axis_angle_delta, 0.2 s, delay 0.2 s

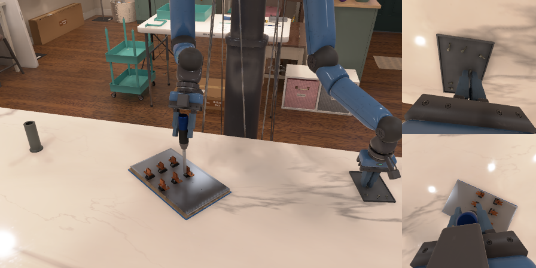R 481 -107 186, 51 2 -86, 0 -100 -2, 35. L 363 470 17, -18 -2 -98, 14 -99 0, 9. Camera 1369 165 747, -83 -20 -52, -24 97 0

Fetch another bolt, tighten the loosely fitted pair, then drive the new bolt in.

right position: -0.1 0.1 0.1; rotation: -0.66 -0.75 0.04 0.1; gripper: 0.0
left position: 0.0 0.0 -0.1; rotation: -0.15 0.99 -0.04 0.4; gripper: 0.5
